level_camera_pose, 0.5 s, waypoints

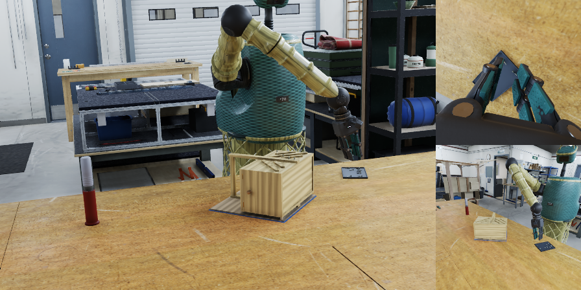R 504 520 2009, 27 96 5, -92 27 -30, 27. Base. Camera 626, -1 22 97, 100 5 0
R626630752527596505408527470027 B500500500

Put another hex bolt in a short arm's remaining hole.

R635637760514599503438511423027
